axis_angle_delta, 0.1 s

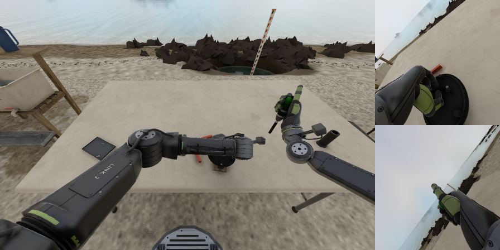R 553 -345 302, 81 54 20, 51 -84 22, 0, tips 68 94 80, 22 47 83, 6 36 71, -12 35 71, -28 43 74. L 467 -154 56, 7 2 -100, -95 -29 -7, 1, tips 18 -34 106, 19 -56 108, 7 -45 65, -10 -42 58, -22 -41 52. Base. Head 0 45. Camera 104 -4 594, 71 0 -71, 0 -100 0

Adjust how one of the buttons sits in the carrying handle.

right position: 0.0 0.0 0.0; rotation: -0.73 0.68 -0.01 0.2; thumb: -0.4 0.2 0.0; index: 0.0 -0.1 -0.2; middle: 0.0 0.2 -0.2; ring: 0.0 0.1 -0.3; little: 0.0 0.0 -0.2
left position: 0.0 0.0 0.0; gripper: 0.0; thumb: 0.1 -0.3 -0.1; index: 0.1 0.4 -0.3; middle: 0.0 0.0 0.0; ring: 0.0 0.0 0.0; little: 0.0 0.0 0.0
base: 0.0 0.0 0.0
